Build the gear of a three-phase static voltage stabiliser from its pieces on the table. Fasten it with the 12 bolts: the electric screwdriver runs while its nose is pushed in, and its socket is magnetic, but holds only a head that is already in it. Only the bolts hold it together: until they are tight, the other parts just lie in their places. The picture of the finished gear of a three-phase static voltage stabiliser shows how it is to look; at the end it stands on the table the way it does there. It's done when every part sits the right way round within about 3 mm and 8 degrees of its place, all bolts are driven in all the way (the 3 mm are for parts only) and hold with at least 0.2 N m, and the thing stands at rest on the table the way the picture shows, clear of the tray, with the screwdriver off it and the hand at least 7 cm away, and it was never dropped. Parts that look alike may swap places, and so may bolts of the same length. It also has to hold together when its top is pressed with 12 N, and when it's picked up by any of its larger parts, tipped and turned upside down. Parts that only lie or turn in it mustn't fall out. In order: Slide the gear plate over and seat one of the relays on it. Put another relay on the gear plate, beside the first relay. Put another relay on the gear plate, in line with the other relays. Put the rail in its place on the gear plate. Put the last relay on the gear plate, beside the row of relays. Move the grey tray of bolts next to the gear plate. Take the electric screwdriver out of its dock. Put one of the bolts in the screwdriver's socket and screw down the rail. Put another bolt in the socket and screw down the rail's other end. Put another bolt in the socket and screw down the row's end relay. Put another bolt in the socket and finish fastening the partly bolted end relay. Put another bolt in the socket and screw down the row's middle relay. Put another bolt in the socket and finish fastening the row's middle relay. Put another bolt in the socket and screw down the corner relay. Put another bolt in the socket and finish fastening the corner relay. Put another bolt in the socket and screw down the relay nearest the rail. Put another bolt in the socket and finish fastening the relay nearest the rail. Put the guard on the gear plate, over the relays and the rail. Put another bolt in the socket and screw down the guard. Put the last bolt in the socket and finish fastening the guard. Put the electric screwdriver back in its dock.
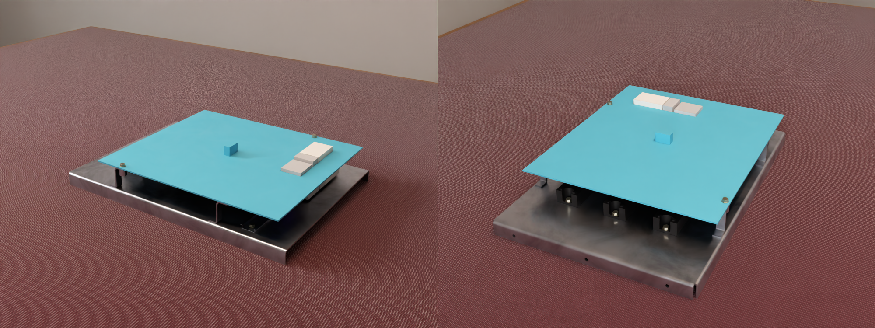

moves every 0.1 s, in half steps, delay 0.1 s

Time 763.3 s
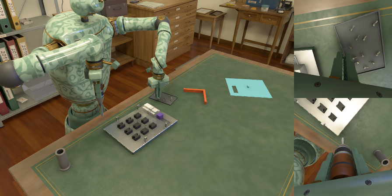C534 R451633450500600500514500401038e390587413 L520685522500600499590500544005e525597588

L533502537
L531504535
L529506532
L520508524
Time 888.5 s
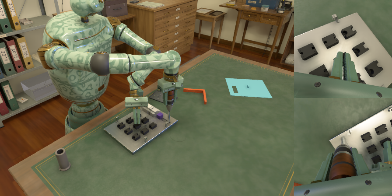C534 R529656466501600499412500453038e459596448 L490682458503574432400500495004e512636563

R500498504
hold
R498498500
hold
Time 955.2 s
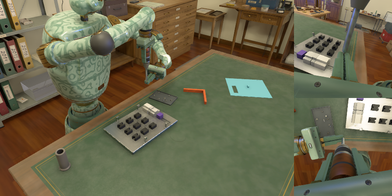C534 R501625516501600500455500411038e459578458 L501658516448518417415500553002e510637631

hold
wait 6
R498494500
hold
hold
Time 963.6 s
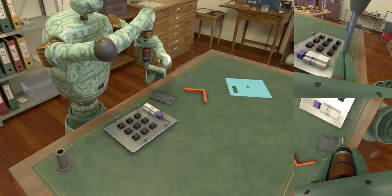C534 R501626516500600500401500510038e461585457 L501658516448519417415500553001e509637630

R500494502
hold
hold
hold
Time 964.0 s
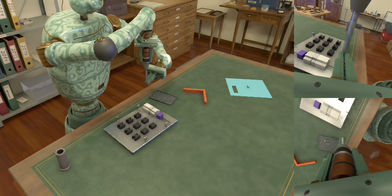C534 R501625516500600499401500510038e461585458 L501657516448518417415500553001e509637630

hold
hold
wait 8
R498496500
hold
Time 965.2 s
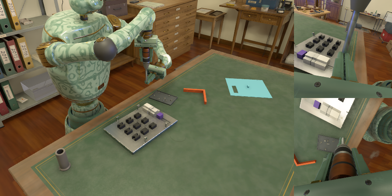C534 R501625516500600499401500510038e461585458 L501657516448518417415500553001e509637630

hold
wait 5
R498498500
R498502500500498500500 L500498500
R500502500500474500500 L500496500
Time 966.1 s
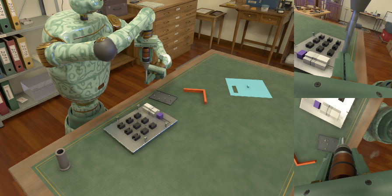C534 R501625516500600500401500510038e461585457 L501658516448518417415500553001e509637630

R500500502498442500500
R498500502498426500500
R498500500500424498500
R500500498500422500500
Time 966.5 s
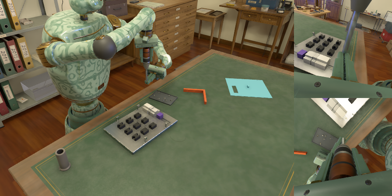C534 R501626516500600499406500467038e460582457 L501658516448519417415500553001e509637630

R500502498500420500500
R500500500500420498500
R498500502498426498500e500496500
R498500502498450498500 Le506496502
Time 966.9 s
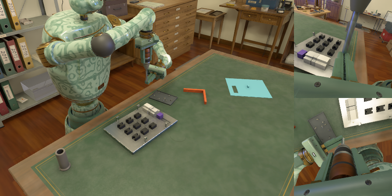C534 R501625516501600500442500419038e459580457 L501657516448519417415500553002e510637630

R500500500500480500500
hold
hold
hold
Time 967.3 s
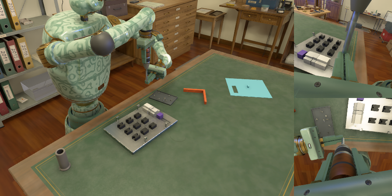C534 R501625516501600500455500411038e459579457 L501657516448519417415500553001e510636630

hold
hold
hold
hold
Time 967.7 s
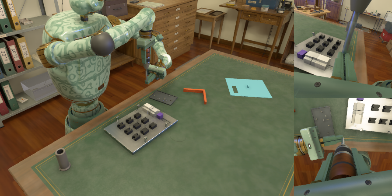C534 R501626516501600500455500411038e459579457 L501657516448519417415500553001e510636630

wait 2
R498498502
R500496502
R500496502
hold
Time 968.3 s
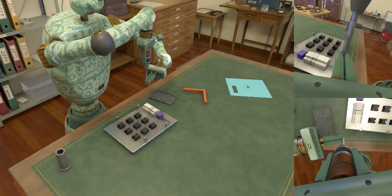C534 R501625516501600500455500411038e459579458 L501657516448519417415500553001e510636630

hold
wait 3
R498496500
R498494500
hold
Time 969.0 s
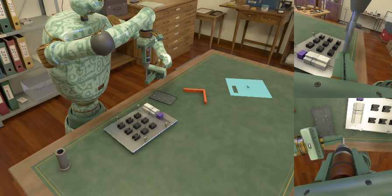C534 R501625516501600500455500411038e459579458 L501657516448518417415500553001e510636630

hold
hold
hold
hold
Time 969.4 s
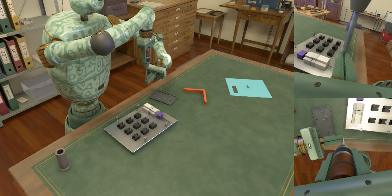C534 R501625516501600500455500411038e459579458 L501657516448518417415500553001e510636630

hold
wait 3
L500500500500500500514
L500500500500500500510
hold
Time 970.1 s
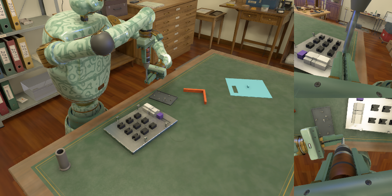C534 R501625516501600500455500411038e459579458 L501657516448518417415500553011e510636630

hold
L498500502
L503502508
R500496500 L511504517
R500488502 L516506519502500498503
